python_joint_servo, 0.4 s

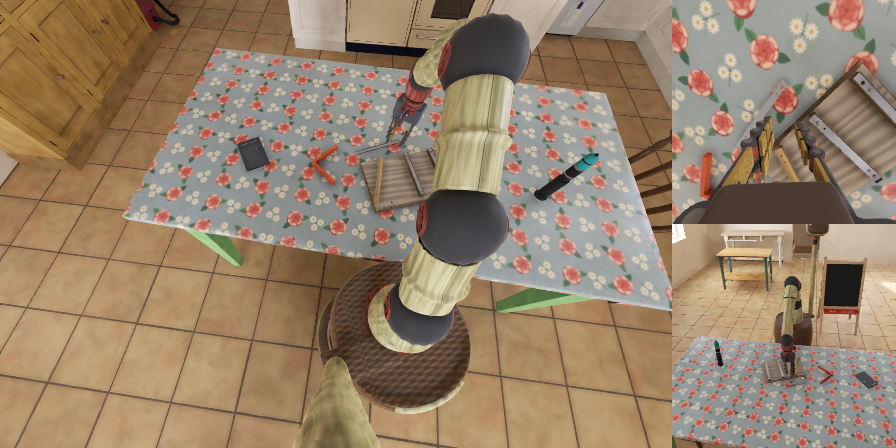R joints 26 26 29 79 7 44 19, 621 -266 847, 8 5 -100, -77 -64 -9, 34. Torso joints 155. Base. Camera 34 169 1623, 38 -13 -92, -31 -95 0
arm.servo_j([0.458, 0.455, 0.498, 1.382, 0.122, 0.767, 0.335])
arm.gripper.move(0.034)
torso.move(0.155)
base.move(0.000, 0.000, 0.000)

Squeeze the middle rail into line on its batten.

arm.servo_j([0.561, 0.450, 0.507, 1.376, 0.214, 0.853, -0.357])
